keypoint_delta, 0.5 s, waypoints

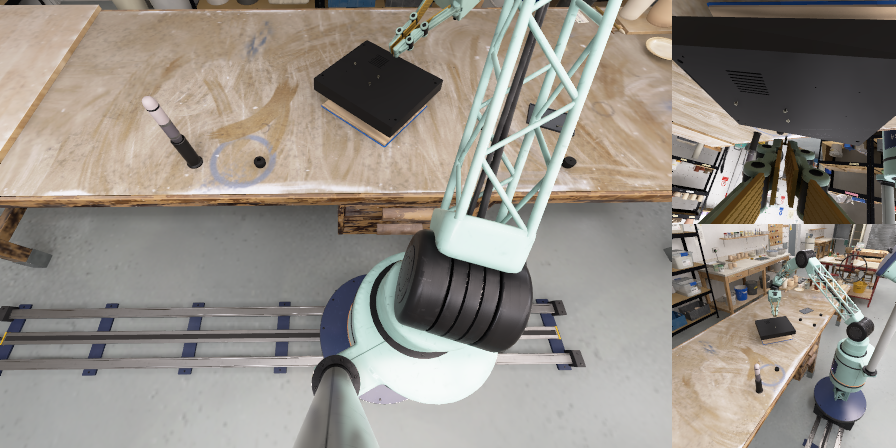R 178 464 779, -74 46 -49, 59 10 -80, 6. Base. Head -26 65. Camera 653, 0 91 42, 100 0 0

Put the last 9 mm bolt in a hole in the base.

R384551538501454464497448473 B500500500
